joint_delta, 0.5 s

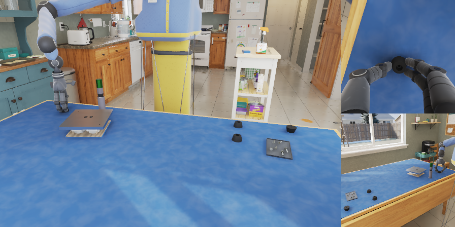R joints 64 57 -92 95 -67 -15 101, 678 -440 25, 0 1 -100, 91 41 0, 30, tips 0 -26 176, 15 27 178, -15 26 178. Torso joints 856. Base. Camera 1787 512 522, -89 -25 -38, -26 96 0

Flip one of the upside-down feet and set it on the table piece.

R513504509514478504513485t500507498i500494499m500494499 B500500500
